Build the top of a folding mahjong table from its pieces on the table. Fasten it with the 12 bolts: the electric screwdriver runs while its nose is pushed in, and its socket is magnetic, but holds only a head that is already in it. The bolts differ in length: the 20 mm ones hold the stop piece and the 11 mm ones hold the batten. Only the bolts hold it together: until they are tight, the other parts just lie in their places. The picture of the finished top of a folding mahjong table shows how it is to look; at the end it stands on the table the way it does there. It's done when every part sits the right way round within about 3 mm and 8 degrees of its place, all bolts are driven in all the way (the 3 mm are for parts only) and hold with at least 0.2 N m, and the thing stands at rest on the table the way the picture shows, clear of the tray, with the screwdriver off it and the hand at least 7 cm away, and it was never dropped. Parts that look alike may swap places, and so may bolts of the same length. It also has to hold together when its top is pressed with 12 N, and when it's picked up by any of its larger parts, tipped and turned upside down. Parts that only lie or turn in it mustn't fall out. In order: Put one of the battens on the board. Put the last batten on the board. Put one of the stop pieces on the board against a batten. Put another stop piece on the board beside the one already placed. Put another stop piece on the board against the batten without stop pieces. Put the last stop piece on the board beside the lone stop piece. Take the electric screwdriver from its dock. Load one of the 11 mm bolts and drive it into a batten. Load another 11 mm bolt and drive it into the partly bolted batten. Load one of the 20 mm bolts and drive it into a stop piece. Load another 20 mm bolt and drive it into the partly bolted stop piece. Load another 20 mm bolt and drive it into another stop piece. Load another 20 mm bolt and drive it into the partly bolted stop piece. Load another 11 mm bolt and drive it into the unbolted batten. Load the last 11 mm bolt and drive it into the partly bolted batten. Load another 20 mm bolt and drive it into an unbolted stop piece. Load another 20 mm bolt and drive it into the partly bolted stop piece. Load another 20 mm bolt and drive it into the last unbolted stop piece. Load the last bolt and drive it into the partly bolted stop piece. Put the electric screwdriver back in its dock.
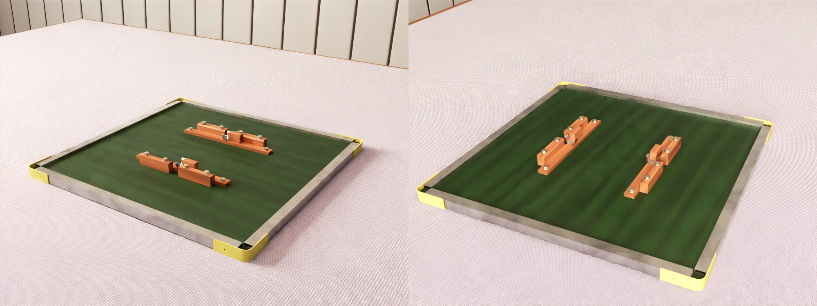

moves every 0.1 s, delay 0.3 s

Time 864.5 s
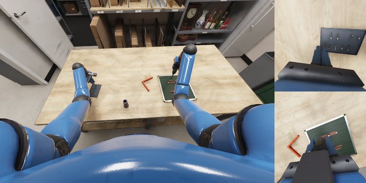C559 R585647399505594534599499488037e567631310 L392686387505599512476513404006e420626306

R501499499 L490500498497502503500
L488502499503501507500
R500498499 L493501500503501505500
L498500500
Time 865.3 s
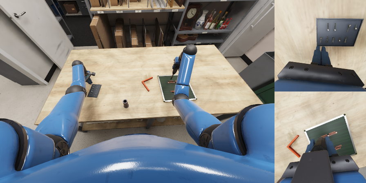C559 R585647399505594534599499488037e567631310 L386687387499600500473499404006e416614315

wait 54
L501501499500499501500
R499501499 L504505499501494503500
R499503498 L507509498501490506500
R500504498 L509511498501489507500
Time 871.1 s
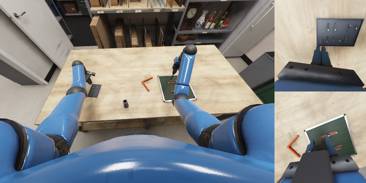C559 R585647398505594534599499488037e567631310 L386687386498600500473500404006e417615314

R501502499 L508510498501490506500
R500501499 L504508498501494503500
R499500499 L501506499
R498499499 L499504500500500500500
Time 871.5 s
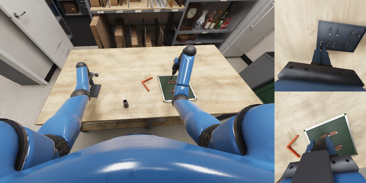C559 R585649398505594534599499488037e567632309 L389691386491600501486499401006e421620311

R498499498 L499502499
R500499498 L500501497
R502499498 L500500496
R503499500 L500501497
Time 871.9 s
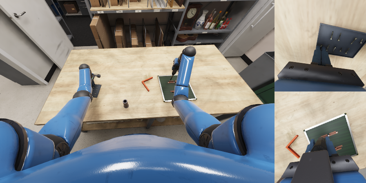C559 R585650398505594534599499488037e567632309 L389694386488599501491500400006e422621311

R501498502 L500501499
R499497502 L501500500500500497500
R498498501 L502500500499500493500
R497498499 L502500499499500492500
